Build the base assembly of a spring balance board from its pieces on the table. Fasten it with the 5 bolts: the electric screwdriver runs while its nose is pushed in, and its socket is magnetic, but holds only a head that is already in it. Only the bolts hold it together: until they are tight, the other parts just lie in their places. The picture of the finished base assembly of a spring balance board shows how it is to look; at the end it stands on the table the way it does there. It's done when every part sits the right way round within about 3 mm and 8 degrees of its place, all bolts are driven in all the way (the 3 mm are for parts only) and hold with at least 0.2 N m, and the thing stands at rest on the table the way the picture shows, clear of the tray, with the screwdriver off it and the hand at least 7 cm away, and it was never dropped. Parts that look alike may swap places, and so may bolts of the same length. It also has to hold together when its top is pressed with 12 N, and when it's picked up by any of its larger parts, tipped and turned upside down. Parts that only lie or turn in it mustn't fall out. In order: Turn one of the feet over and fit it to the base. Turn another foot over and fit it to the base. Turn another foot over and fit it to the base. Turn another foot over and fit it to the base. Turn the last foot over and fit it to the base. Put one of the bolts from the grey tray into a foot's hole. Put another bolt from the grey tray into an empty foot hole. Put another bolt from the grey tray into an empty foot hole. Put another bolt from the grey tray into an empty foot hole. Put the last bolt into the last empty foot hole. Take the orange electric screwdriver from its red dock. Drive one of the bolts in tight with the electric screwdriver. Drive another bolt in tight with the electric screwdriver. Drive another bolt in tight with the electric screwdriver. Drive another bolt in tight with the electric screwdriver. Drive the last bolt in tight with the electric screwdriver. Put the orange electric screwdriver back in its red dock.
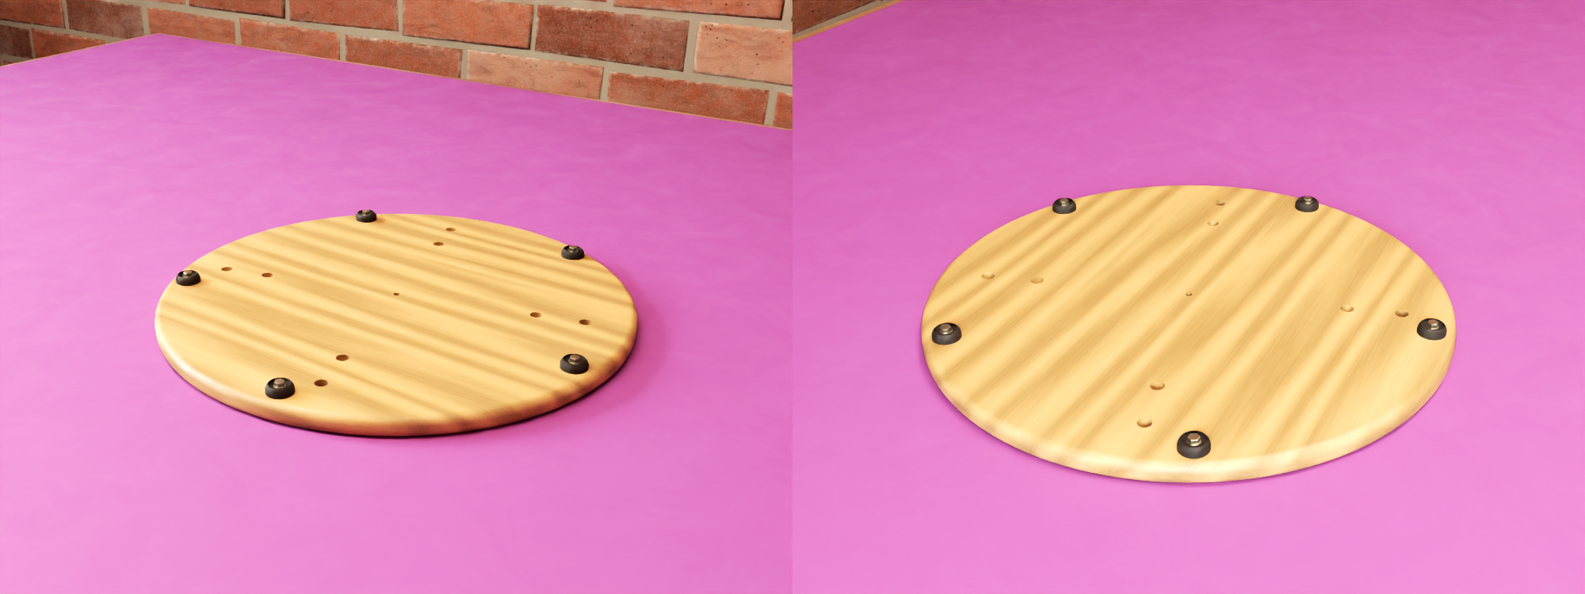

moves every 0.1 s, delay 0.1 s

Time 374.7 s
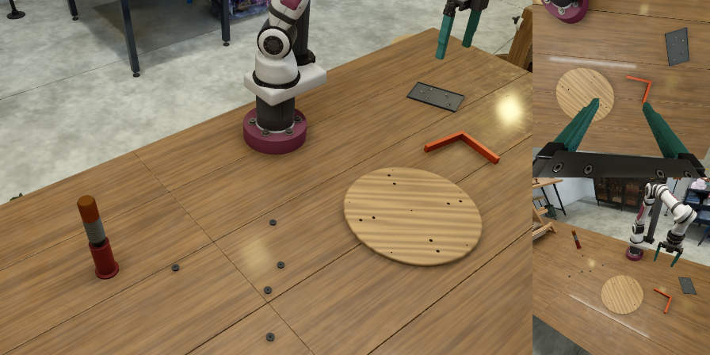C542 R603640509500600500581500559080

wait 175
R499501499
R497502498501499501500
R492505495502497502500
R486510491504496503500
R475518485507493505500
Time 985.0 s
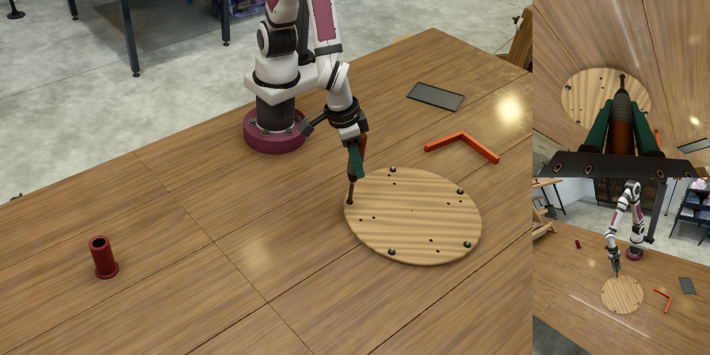C542 R550688465531595504488499599032

hold
hold
hold
hold
hold
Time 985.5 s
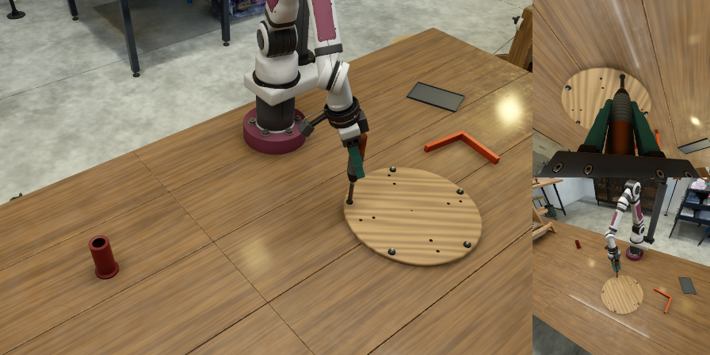C542 R550688465531595504489499599032

hold
hold
hold
hold
hold
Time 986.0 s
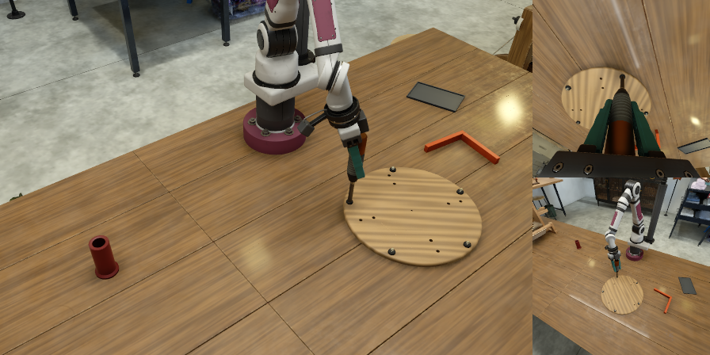C542 R550688465531595504489499599032

hold
hold
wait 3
R500501500
R500499501
R500498501
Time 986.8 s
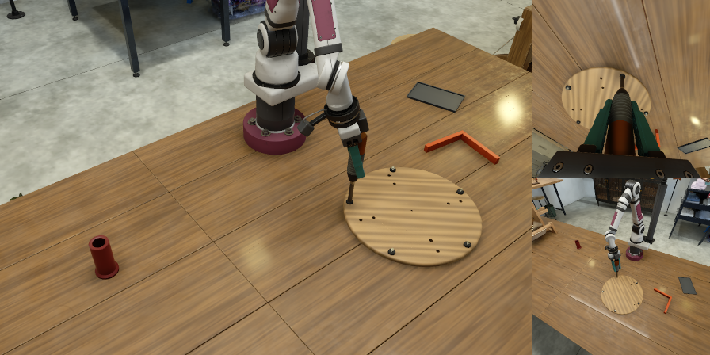C542 R550688465532595504489500599032

R501498501
R501499499501500500500
R502499498502500501500
R503499497503500502500
R503499496503500502500
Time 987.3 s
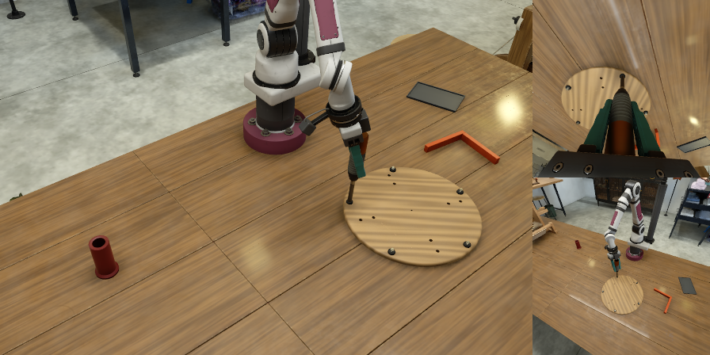C542 R550687465529595506489497599032

R504499496504501501500
R505500495504501502500
R506500494505500503500
R506501493506500503500
R506501493506500503500
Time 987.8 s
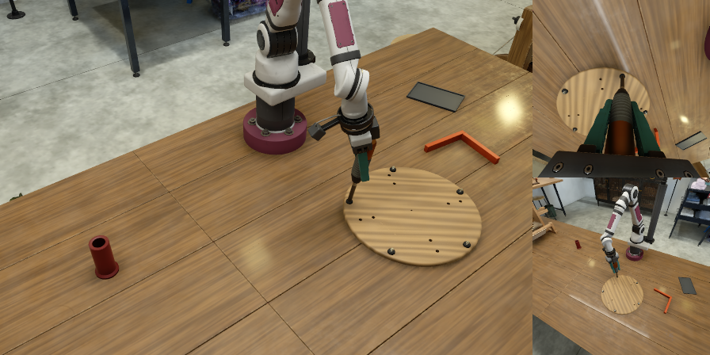C542 R552688462522596516490486599032

R505501494506500504500
R505501493506500503500
R505502493506501503500
R504502495505501504500
R503501497504500503500
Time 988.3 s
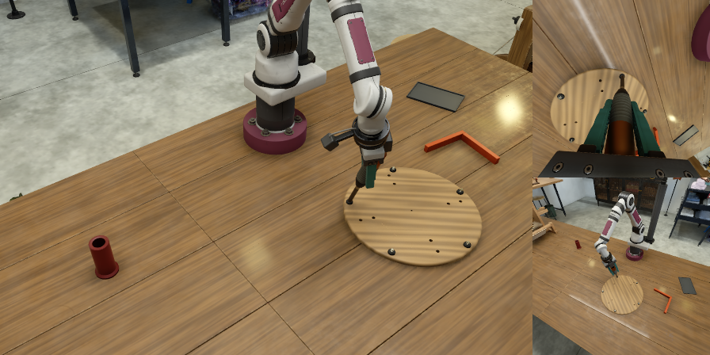C542 R554689459512595530493471595032

R502498498502500501500
R501495499
R501492500
R501492500
R500494500
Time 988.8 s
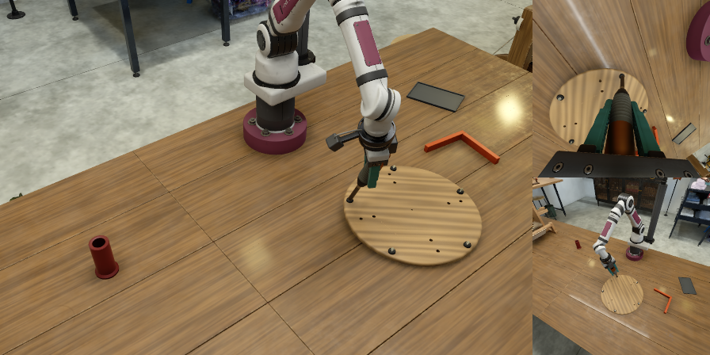C542 R555687458511594531493470595032

hold
R500499500501500500500
hold
hold
hold
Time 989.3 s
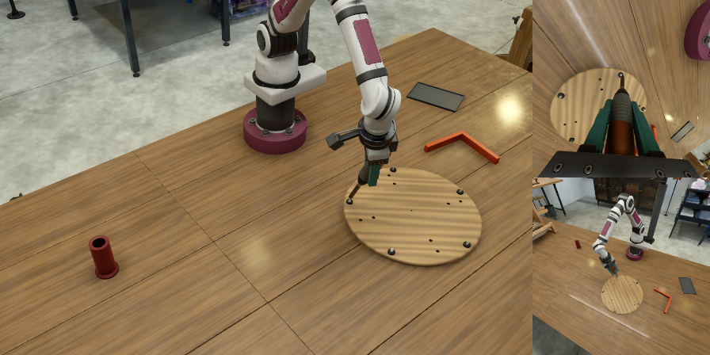C542 R555686458512594532493469595032

hold
hold
hold
hold
hold
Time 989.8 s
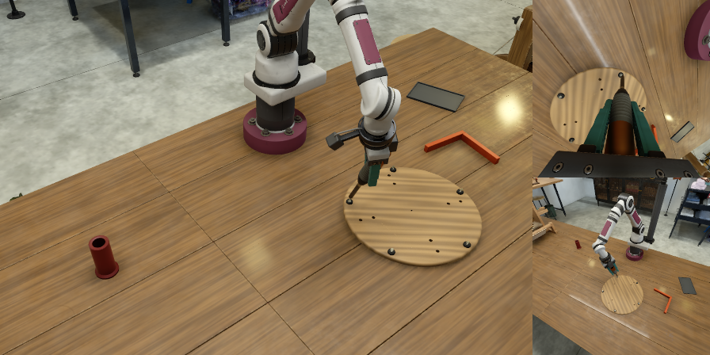C542 R555686458512594532493469595032

hold
hold
hold
hold
hold
hold
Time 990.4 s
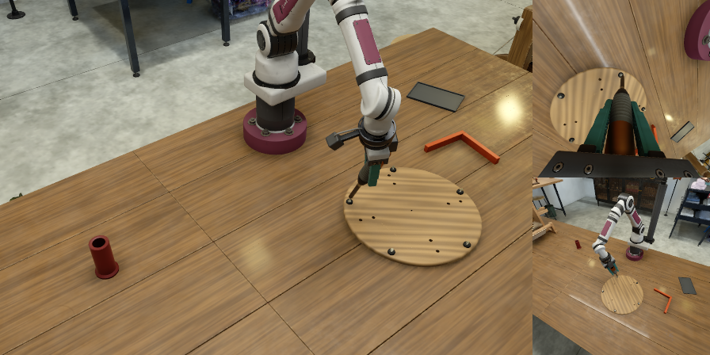C542 R555686458512594532493469595032

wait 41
R500499501500499500500
R502498502
R506495508498497499500
R513492516496493497500
R518491525495489495500
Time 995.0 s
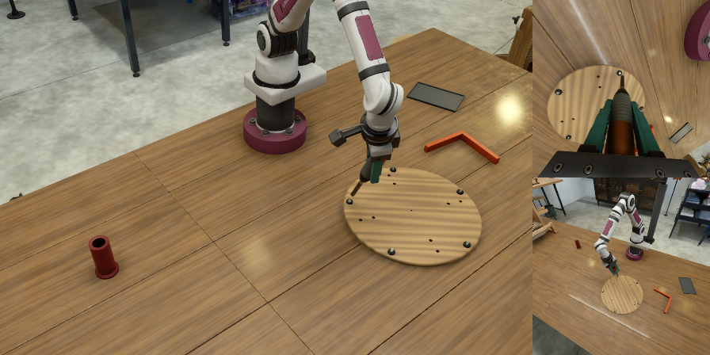C542 R557685461511595530489471595032

R522492533494486494500
R524492537493485493500
R525491539494485492500
R525491539495485491500
R525492538495485490500
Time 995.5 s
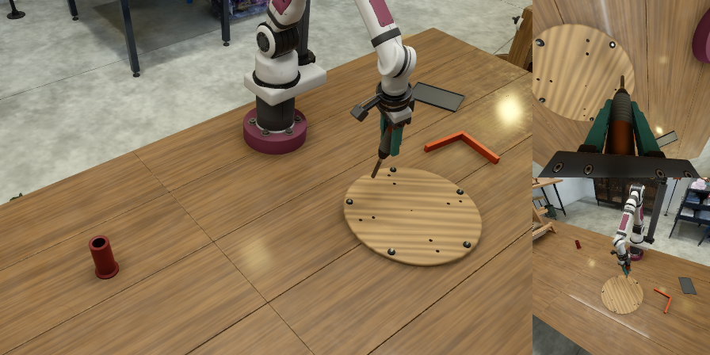C542 R569681479516596521462486591032

R522494535496486490500
R518497529497487492500
R514498521498490494500
R508499512499495496500
R504500505500498498500
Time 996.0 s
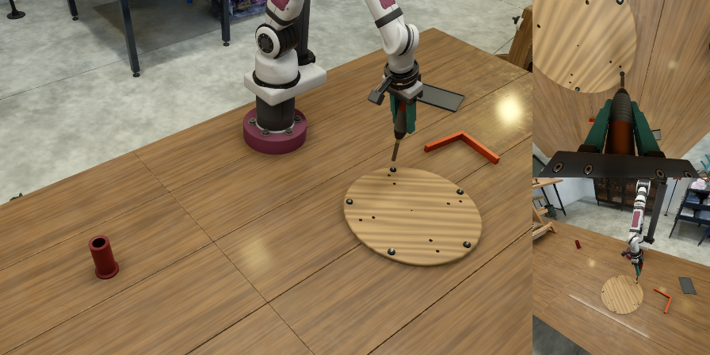C542 R580680493525595519442499581032

hold
hold
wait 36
R500500500
R499503500
R499504500
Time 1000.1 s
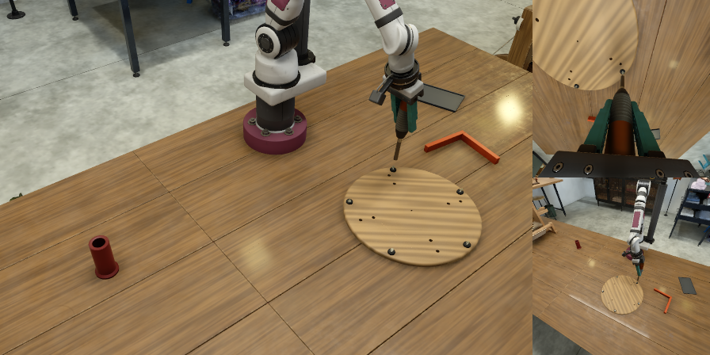C542 R580680494525595519441499581032

R500504500
R500504500
R500505500
R500505499
R500504500
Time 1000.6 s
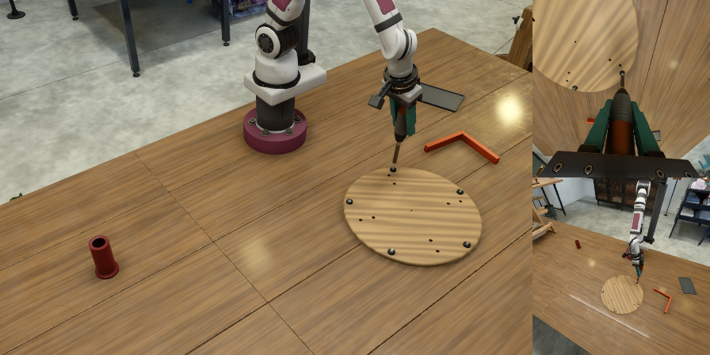C542 R580683494525595519441499581032

R500503500
R499503500
R499503500
R500502500
R500501500
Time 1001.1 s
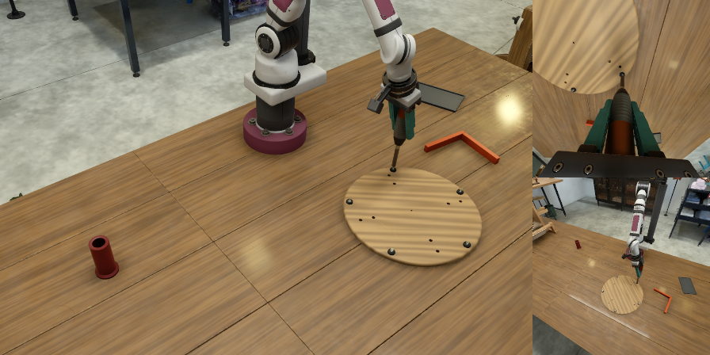C542 R580685494525595519441499581032

R500501500
hold
R500500499
R500500498
hold
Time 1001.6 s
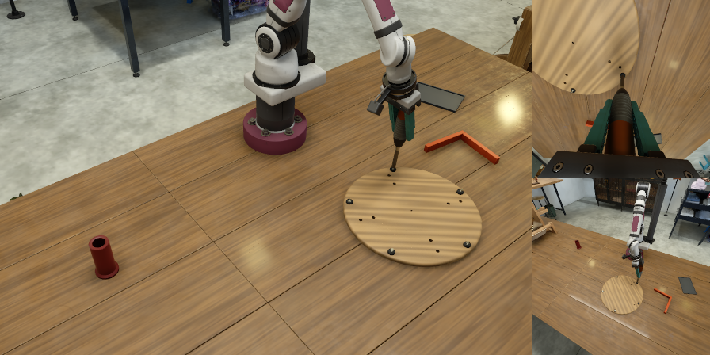C542 R580686494525595519441499581032

R500500499
R500501500499500500500
R500502500
R500503500
R500504500
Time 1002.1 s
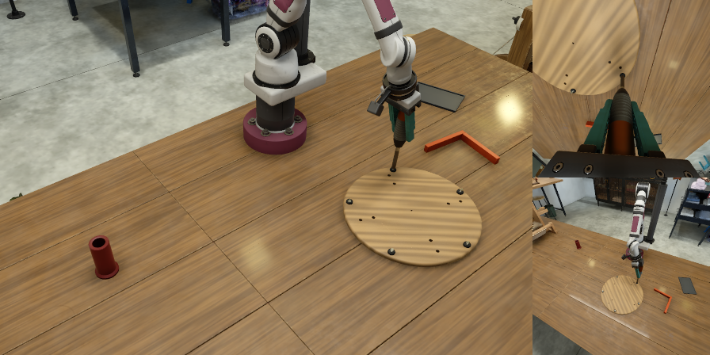C542 R580686494525595519441499581032

hold
R500503500
hold
hold
hold
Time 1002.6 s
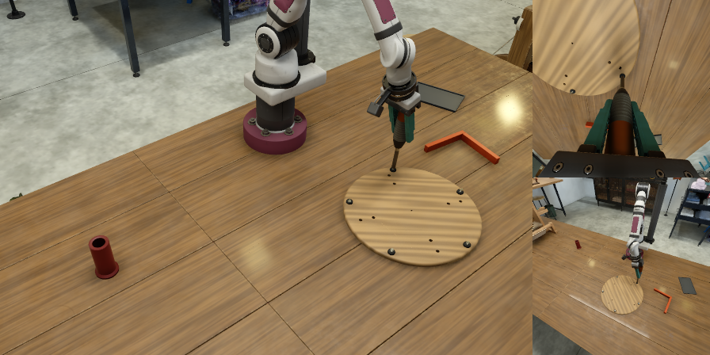C542 R580687494525595519441499581032

hold
hold
hold
R500503500
hold
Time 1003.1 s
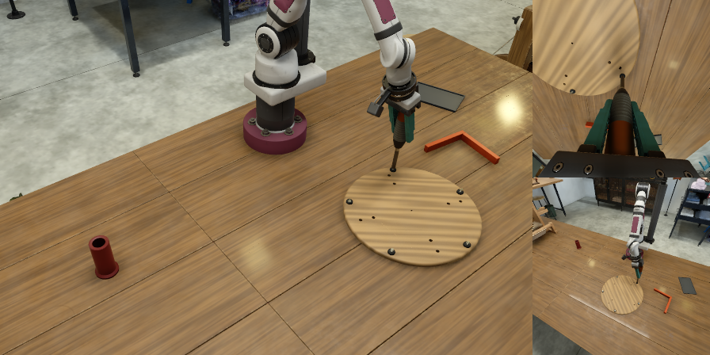C542 R580687494525595519441499581032

hold
R500503499
hold
hold
R500503500
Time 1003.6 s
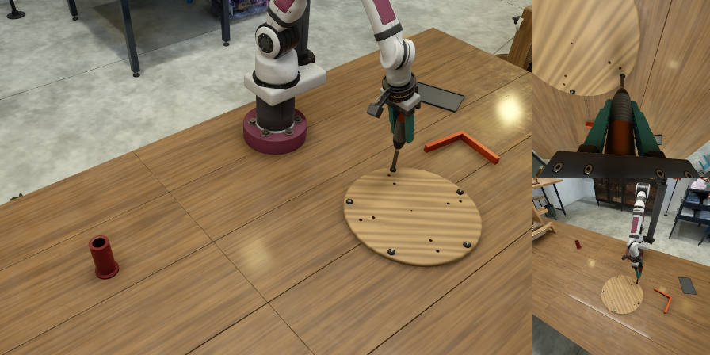C542 R580688494525595520441499581032

hold
hold
hold
hold
R500503500
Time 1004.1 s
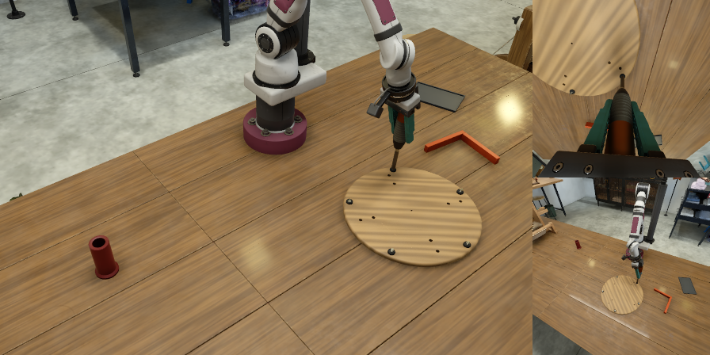C542 R580688494525595519441499581032

hold
hold
hold
R500503500
hold
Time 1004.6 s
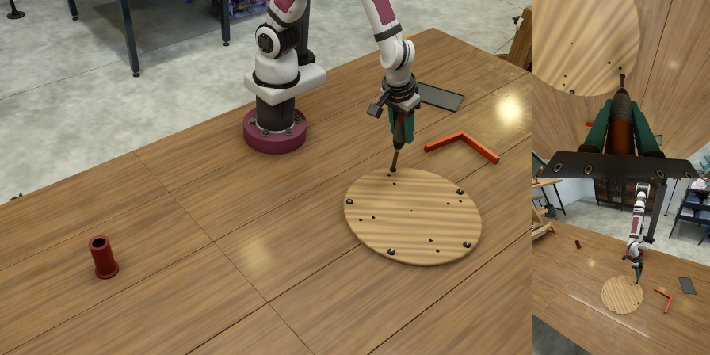C542 R580688494525595519441499581032

hold
hold
hold
hold
hold
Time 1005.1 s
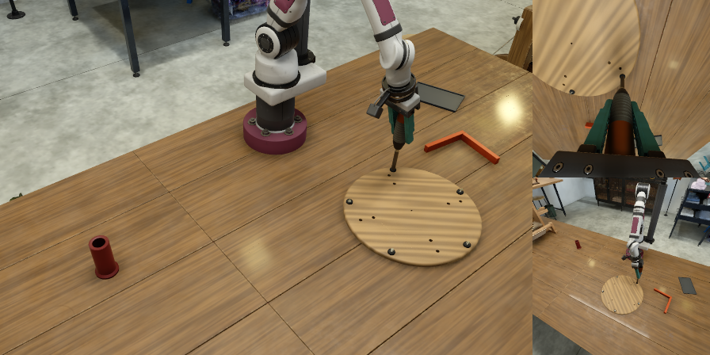C542 R580688494525595519441499581032

hold
hold
R500503499
R500504499
hold
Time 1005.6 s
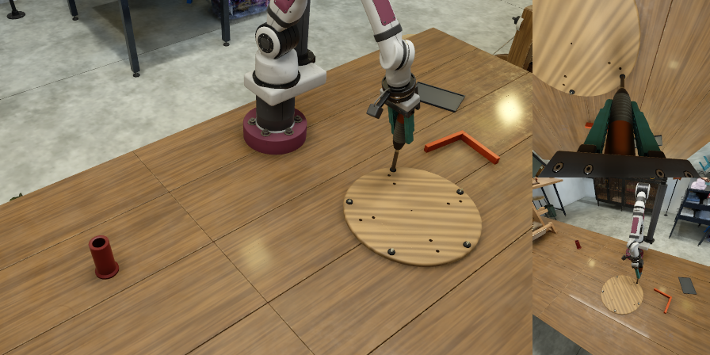C542 R580688494525595520441499581032

R500503500
hold
hold
hold
hold
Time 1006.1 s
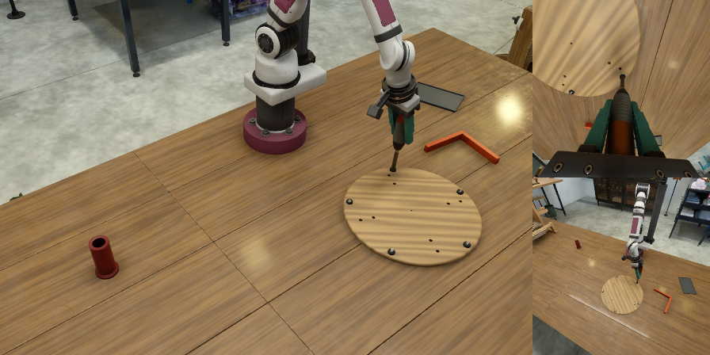C542 R580688494525595519441499581032

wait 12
R500501500
R500499500
R500498500
R500498499
R499499498500500499500
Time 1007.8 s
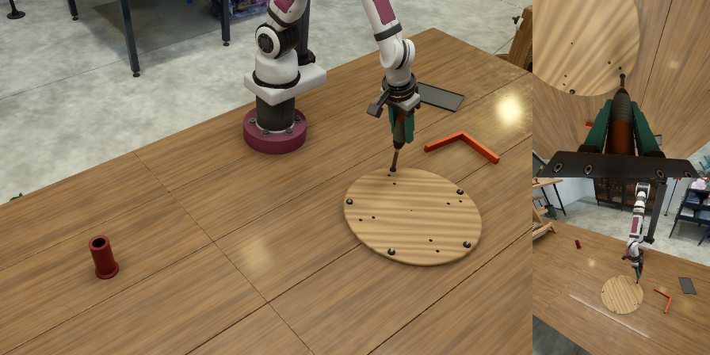C542 R580688494525595519441499581032

R499499497501500499500
R499499496502500499500
R499499495504500498500
R498499494504500498500
R497500494505500498500
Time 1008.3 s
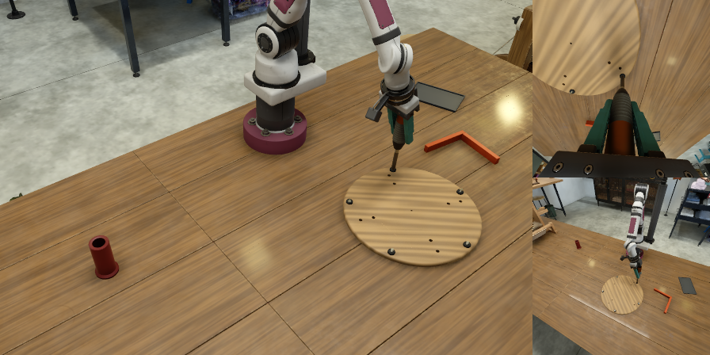C542 R580687493528593524441497580032

R497500493506501497500
R497500493507501497500
R497500492507500497500
R497500492506500497500
R497501492506500497500
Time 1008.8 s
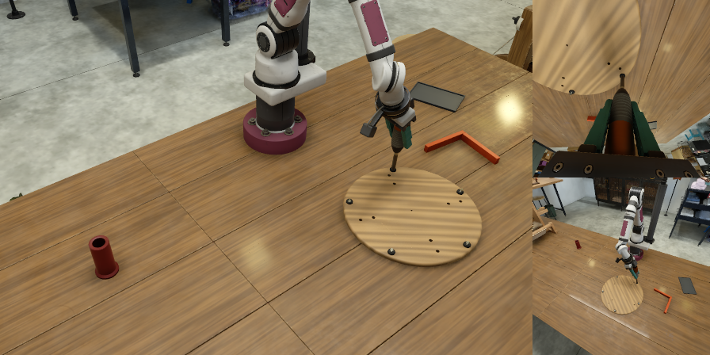C542 R578688489533587537441489580032

R497501493506500497500
R498500493506500497500
R499500494505501497500
R499498497
R499495499
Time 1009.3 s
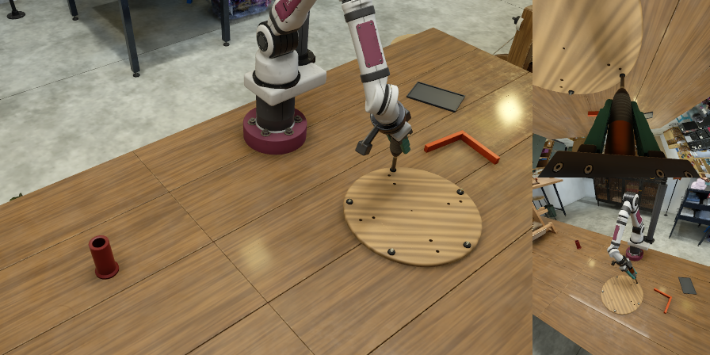C542 R577688486538579548440482578032

R500492500500500500500
R500491500
hold
hold
hold
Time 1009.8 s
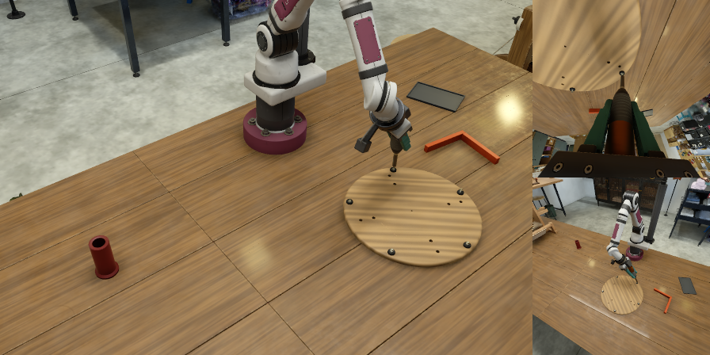C542 R577685486539579548440482578032

hold
hold
hold
hold
hold
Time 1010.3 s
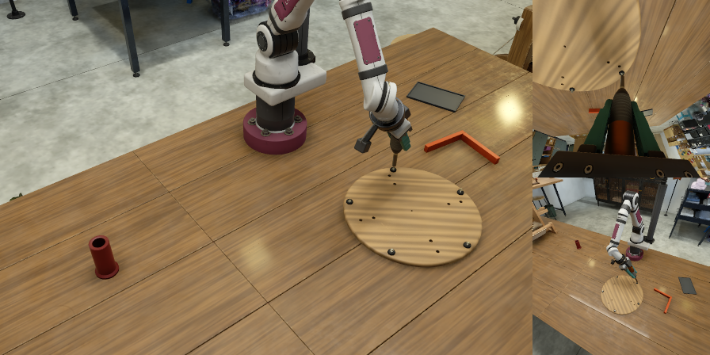C542 R577686486539579548440482578032

hold
hold
hold
hold
hold
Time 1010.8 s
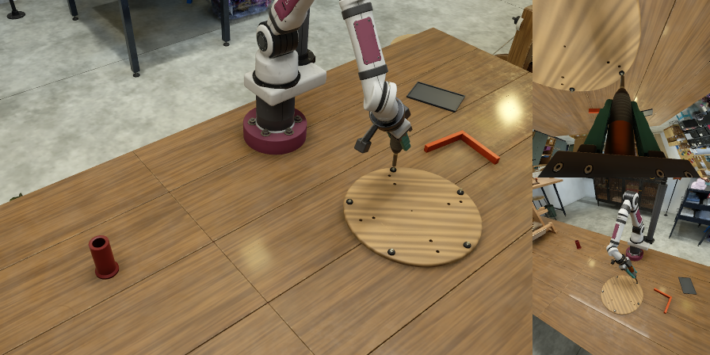C542 R577686486539579548440482578032

hold
hold
hold
hold
hold
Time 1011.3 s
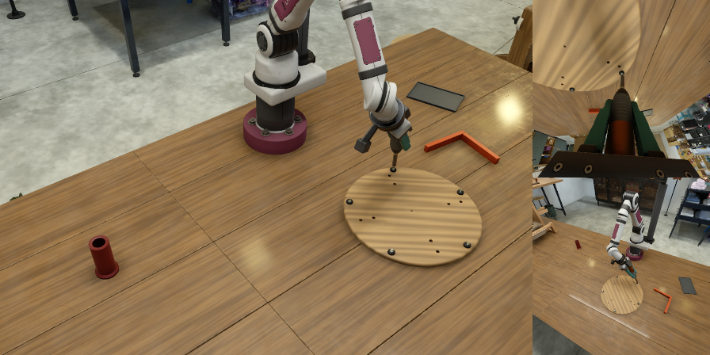C542 R577686486539579548440482578032

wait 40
R501498499
R502498499
R507496498499500501500
R516494495496500502500
R527491492493500502500
R536490489491501503500
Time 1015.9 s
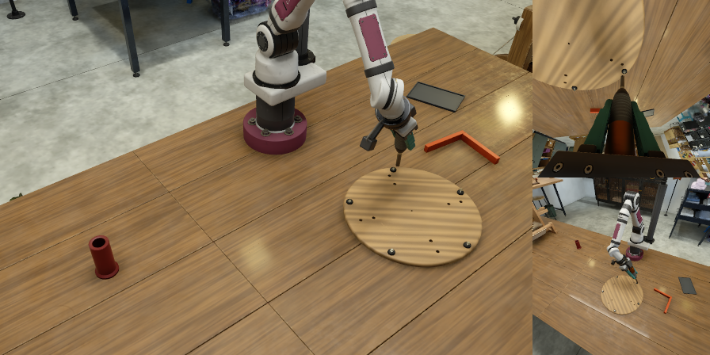C542 R580684485537581546440483578032

R542490487490501504500
R545491487489500504500
R547493488488500503500
R546494488489500503500
R541495488490500503500
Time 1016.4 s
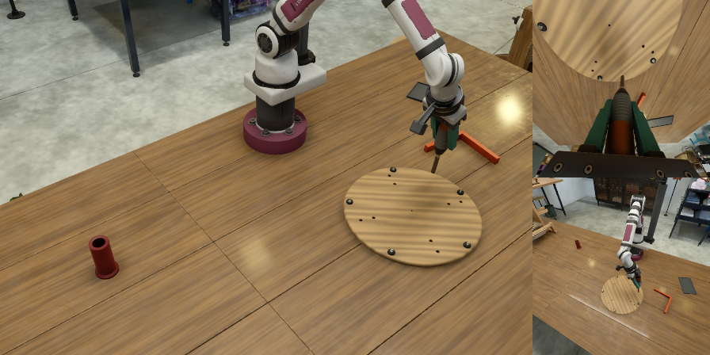C542 R602680478529591530441492580032

R532498490492500502500
R521500493495500500500
R511501496
R505501498499500500500
hold
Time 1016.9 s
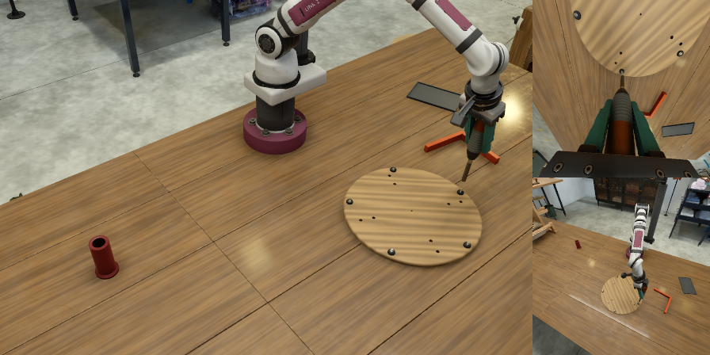C542 R616679473525595520441499581032

hold
hold
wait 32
R499500500
R499503501
R499505501
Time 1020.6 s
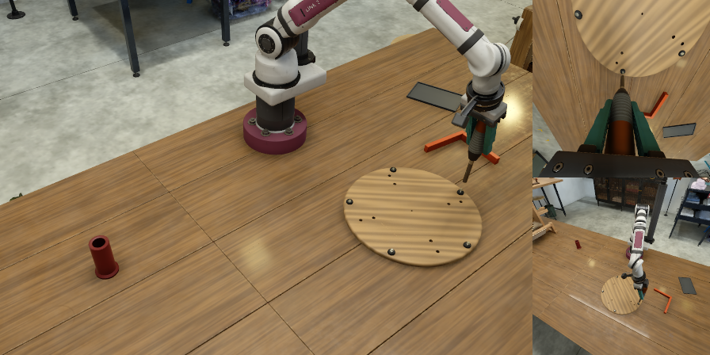C542 R616680473525595519441499581032

R499505500
R499505500
R500505500
R500505500
R500504499
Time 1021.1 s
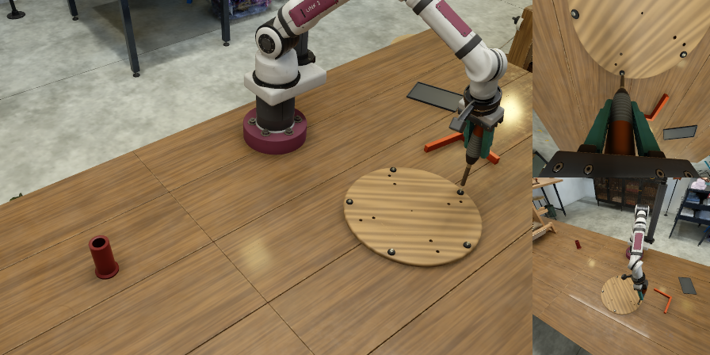C542 R616683473525595519441499580032

R500504499
R500503500
R500502500
R500502500
R500502500
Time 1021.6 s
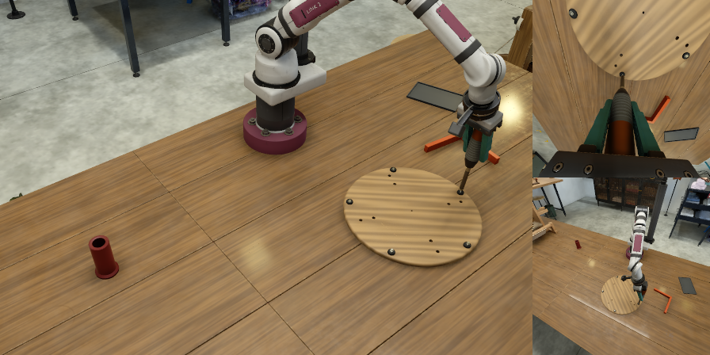C542 R616685473525595519441499580032

hold
R500500500
R500500499
hold
R500500498
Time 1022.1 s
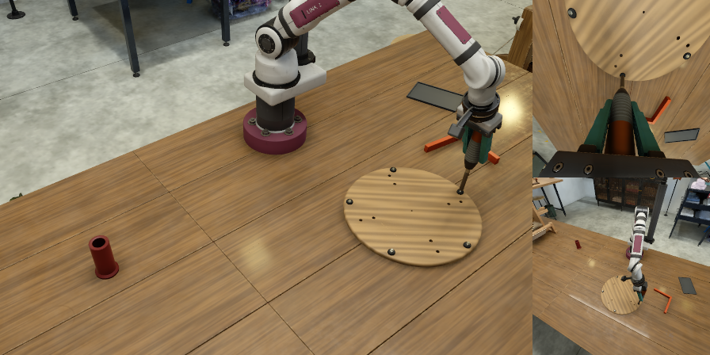C542 R616686473525595519441499580032

hold
R500501500
R500502501
R500503501
R500504501
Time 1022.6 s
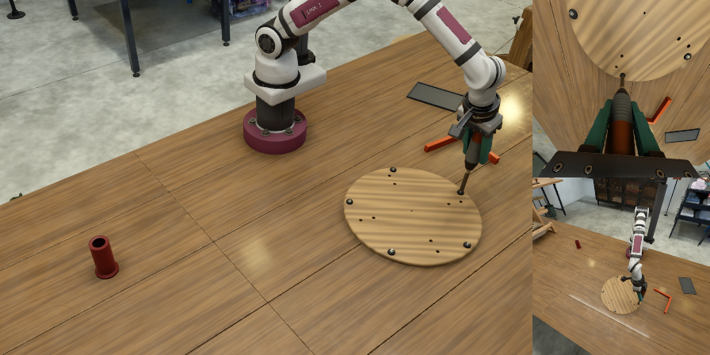C542 R616686473525595519441500581032

hold
R500503500
R500503500
hold
hold
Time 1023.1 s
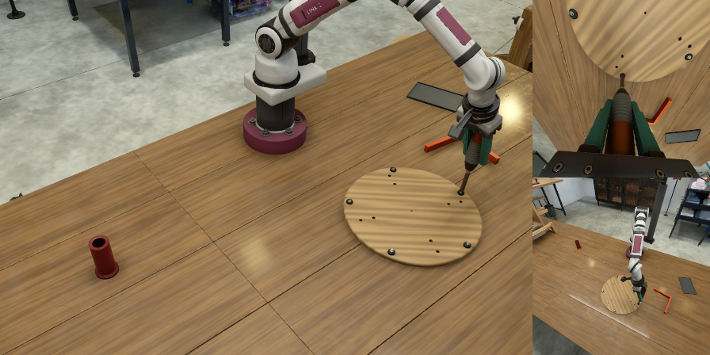C542 R616687473525595519441500580032

hold
R500503501
hold
R499503501
hold
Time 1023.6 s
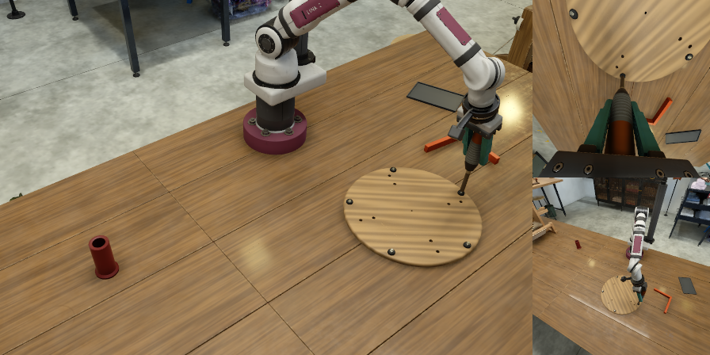C542 R616687473525595518441500580032

R500504501
R500504501
hold
hold
R500504502
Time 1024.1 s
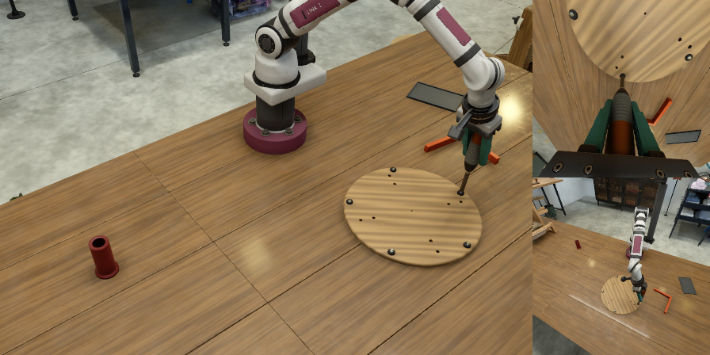C542 R616687473525595519441500581032

hold
R500504501
hold
R500504501
hold
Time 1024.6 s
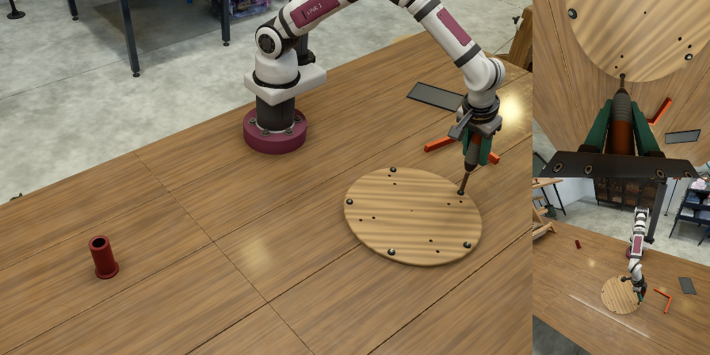C542 R616687473525595519441500581032

hold
hold
hold
hold
R500505501
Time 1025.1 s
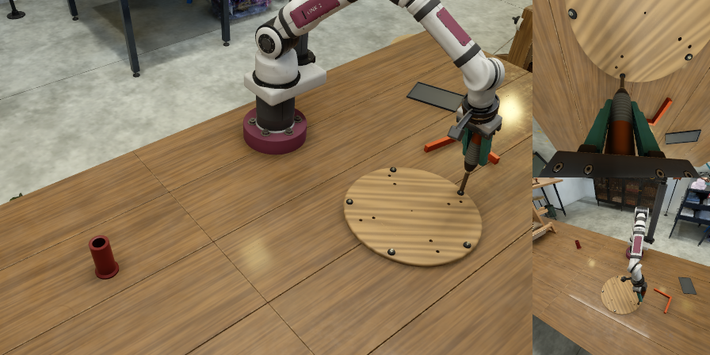C542 R616687473525595519441500580032

hold
hold
hold
hold
hold
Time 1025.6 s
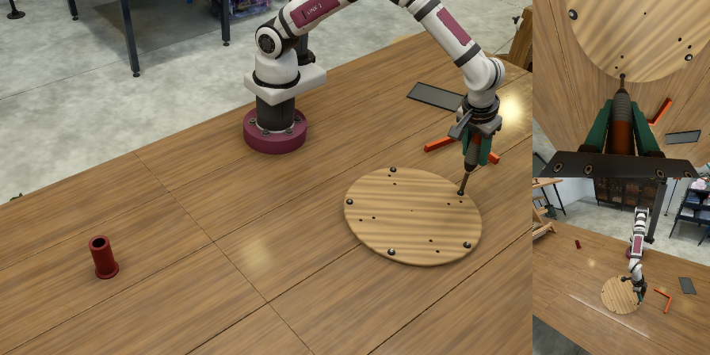C542 R616687473525595519441500580032

hold
R500506502
hold
R499507501
hold
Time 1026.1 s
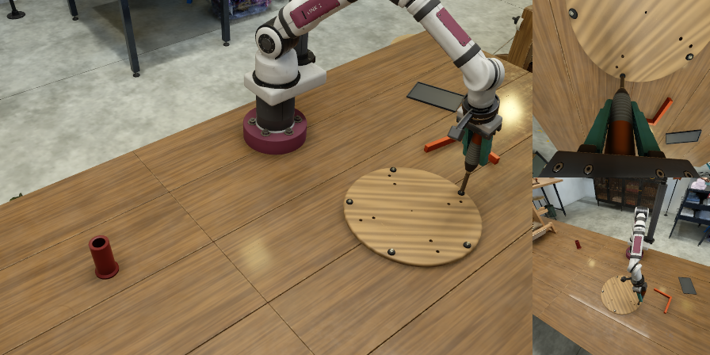C542 R616687473525595518441500581032

R501499500500500500500
hold
hold
hold
hold
